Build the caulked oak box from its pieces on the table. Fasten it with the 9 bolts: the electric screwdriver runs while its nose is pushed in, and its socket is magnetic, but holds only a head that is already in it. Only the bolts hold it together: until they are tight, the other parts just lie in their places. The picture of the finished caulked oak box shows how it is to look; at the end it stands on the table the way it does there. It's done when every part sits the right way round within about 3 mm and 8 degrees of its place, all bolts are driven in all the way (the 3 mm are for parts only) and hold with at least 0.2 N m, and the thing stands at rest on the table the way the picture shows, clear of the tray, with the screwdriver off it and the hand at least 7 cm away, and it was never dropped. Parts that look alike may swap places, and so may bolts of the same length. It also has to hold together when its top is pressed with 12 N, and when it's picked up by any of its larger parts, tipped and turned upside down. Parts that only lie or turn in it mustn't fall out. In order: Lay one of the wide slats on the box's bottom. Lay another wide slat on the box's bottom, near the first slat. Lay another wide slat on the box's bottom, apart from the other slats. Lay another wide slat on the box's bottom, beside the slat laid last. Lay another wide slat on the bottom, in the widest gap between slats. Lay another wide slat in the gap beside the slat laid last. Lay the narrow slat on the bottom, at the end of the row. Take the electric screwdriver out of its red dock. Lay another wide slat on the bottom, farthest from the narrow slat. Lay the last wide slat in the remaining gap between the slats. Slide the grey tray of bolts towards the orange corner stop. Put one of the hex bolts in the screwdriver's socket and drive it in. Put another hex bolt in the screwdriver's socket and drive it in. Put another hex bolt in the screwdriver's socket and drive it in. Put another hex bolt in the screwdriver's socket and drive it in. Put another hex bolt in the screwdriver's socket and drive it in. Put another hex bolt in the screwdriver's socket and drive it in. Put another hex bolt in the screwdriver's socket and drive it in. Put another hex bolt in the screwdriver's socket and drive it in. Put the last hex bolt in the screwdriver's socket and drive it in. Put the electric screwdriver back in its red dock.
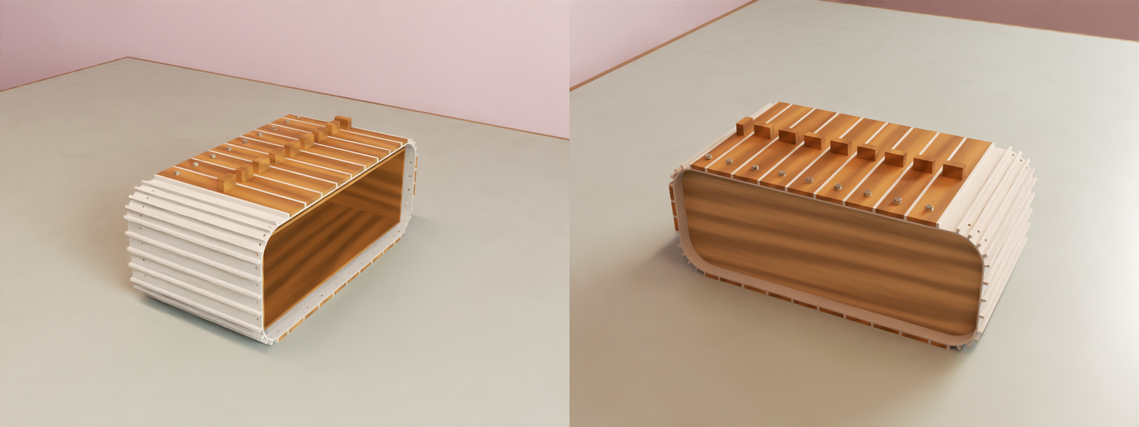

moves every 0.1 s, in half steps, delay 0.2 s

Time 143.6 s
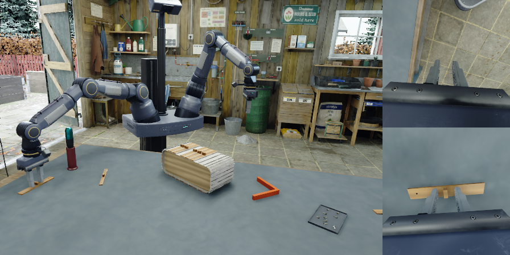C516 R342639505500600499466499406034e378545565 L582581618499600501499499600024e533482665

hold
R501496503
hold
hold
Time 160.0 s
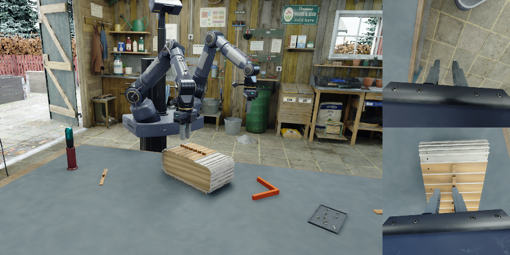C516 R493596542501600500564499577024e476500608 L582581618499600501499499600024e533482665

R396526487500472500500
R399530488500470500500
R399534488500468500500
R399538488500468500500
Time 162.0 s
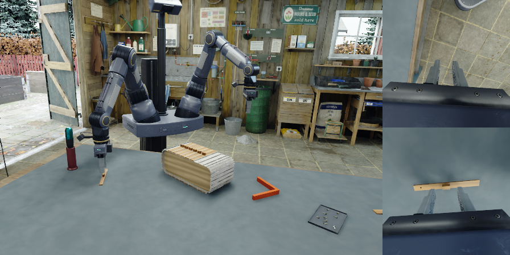C516 R404632530501600501485499599044e424508568 L582581618499600501499499600024e533482665

hold
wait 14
R501500503
R501508503
R499516502
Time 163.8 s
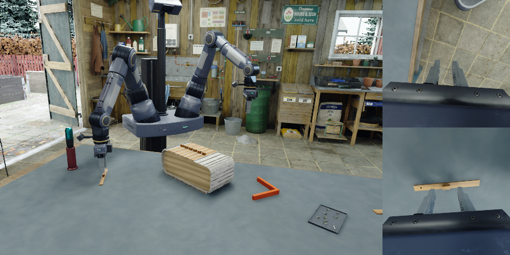C516 R404632530501600501485499599044e424508568 L582581618499600501499499600024e533482665

R499522502
R499522502
R499520502
R499516502
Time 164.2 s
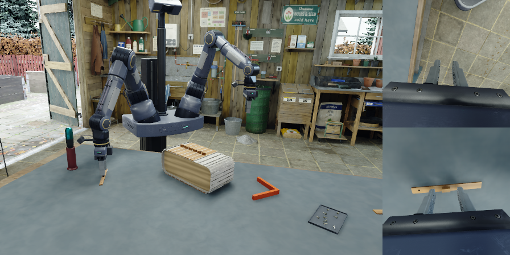C516 R404636530501600501485499599044e423510567 L582581618499600501499499600024e533482665

R499510502
R499506502
hold
hold
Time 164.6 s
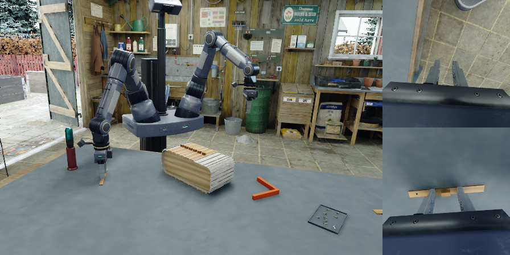C516 R404639530501600501485499599044e423513565 L582581618499600501499499600024e533482665

R502498501500500500460
R501498503500500500460
R499498502500500500460
R499498502
hold
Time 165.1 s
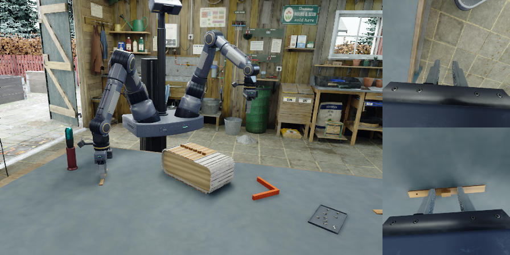C516 R404639530501600501485499599044e423513565 L582581618499600501499499600024e533482665

R501498503498500499470
hold
R499500502500500500500
hold
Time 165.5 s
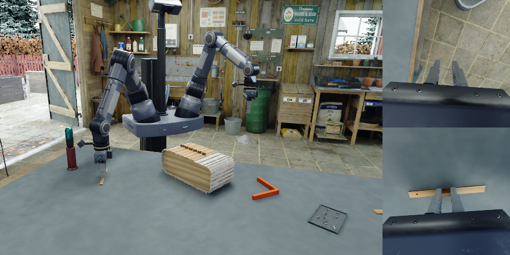C516 R404639530501600501485500599017e422513565 L582581618499600501499499600024e533482665

hold
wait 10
R501496503
R501484503
R507468503500502500500
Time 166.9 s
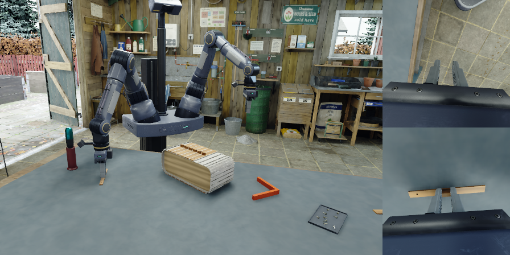C516 R404639530501600501485499599017e422513565 L582581618499600501499499600024e533482665

R523444508501508498500
R540428514500514496500
R560422519501520494500
R575426524501526494500
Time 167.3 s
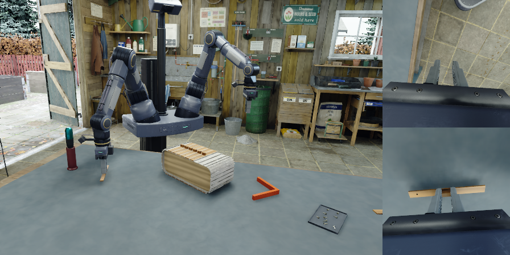C516 R407631531502600501489500599017e426505571 L582581618499600501499499600024e533482665

R584438528502528492500
R588446528500530491500
R590450529498532490500
R594452530498534490500
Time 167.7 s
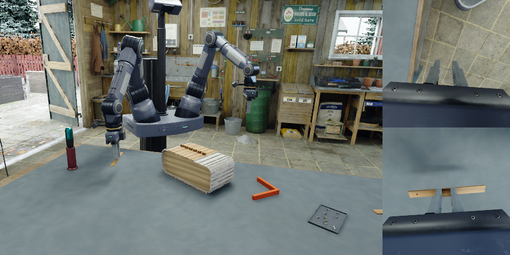C516 R421617536507600500505500600017e431496580 L582581618499600501499499600024e533482665

R597456530499534488500
R597460528499534488500
R597462528496534489500
R601464529495534491500
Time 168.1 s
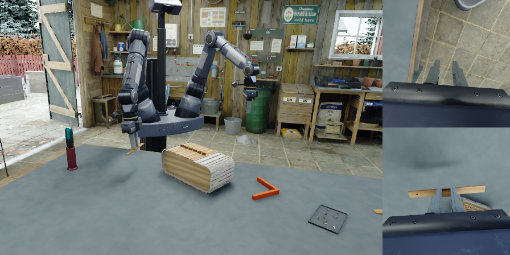C516 R441607542514599496530500596017e438488593 L582581618499600501499499600024e533482665

R602468532495532491500
R599476533495530491500
R600482531494528493500
R596492531496526494500
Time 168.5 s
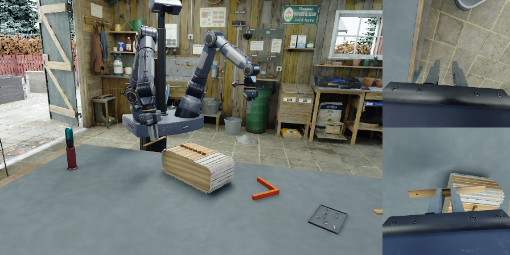C516 R463600548519598489552499585017e446484605 L582581618499600501499499600024e533482665

R584506528496520494500
R565520521495514496500
R536524512
R513518506501502498500
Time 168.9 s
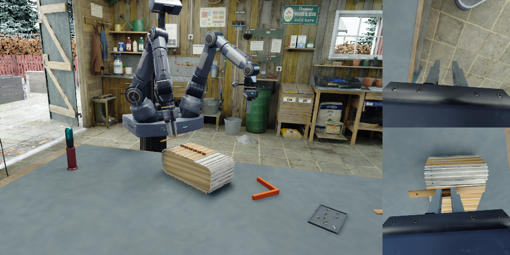C516 R484599554520596483567499574017e458485616 L582581618499600501499499600024e533482665

R501510503501502498500
hold
hold
hold
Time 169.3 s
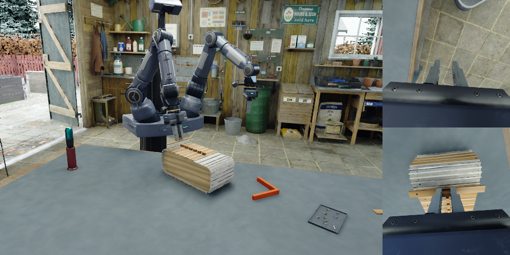C516 R489603556521596481570499571017e462487616 L582581618499600501499499600024e533482665

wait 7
R497508501
R497518501497498501500
R497522501
R499518502500500500500
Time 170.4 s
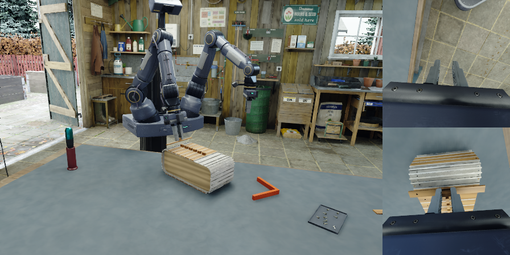C516 R489603556521596481570499571017e462488615 L582581618499600501499499600024e533482665

R499514502
R500508500
R497504501
hold
